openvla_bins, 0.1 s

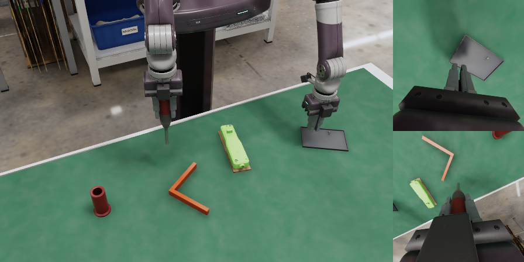R -85 -52 1046, -1 71 70, -100 5 -6, 32. L 375 -14 1239, -2 72 69, 97 -15 18, 9. Base. Camera 1682, 1 -72 -69

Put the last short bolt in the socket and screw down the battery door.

128 128 128 128 128 128 60 140 126 133 127 141 141 25 128 128 128
